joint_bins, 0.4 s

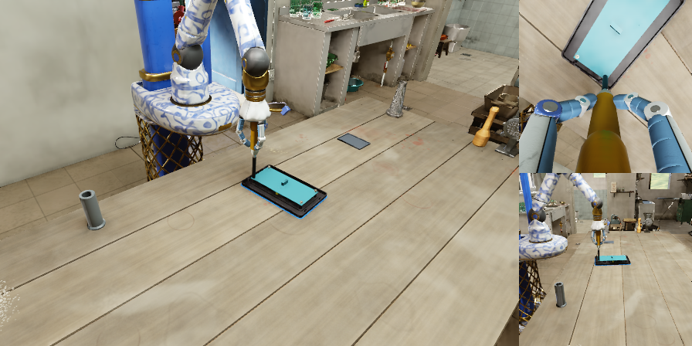R joints -11 24 -18 115 12 42 61, 469 -27 158, 1 2 -100, 25 -97 -1, 22, tips 0 -20 146, 15 10 146, -16 9 146. Torso joints 530. Base. Camera 1153 -641 679, -60 56 -57, 66 75 4

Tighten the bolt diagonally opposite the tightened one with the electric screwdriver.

126 124 127 127 126 133 130 48 128 128 128 128 128 128 128 128 128 128 128 128 128
